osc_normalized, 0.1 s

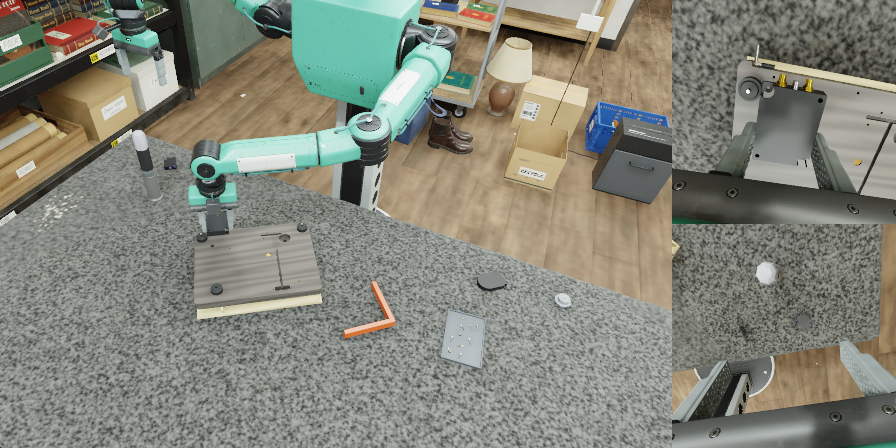R 462 -443 1126, 0 0 -100, 0 -100 0, 110. L 666 -103 889, 0 -1 -100, -58 81 -1, 54. Base. Camera 1358 484 1751, -67 -26 -69, -41 91 6

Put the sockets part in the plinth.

[0.000, -0.007, -0.003, 0.000, 0.000, 0.000, -1.00, 0.000, -0.004, 0.000, 0.000, 0.000, 0.000, 0.11, 0.000, 0.000, 0.000]
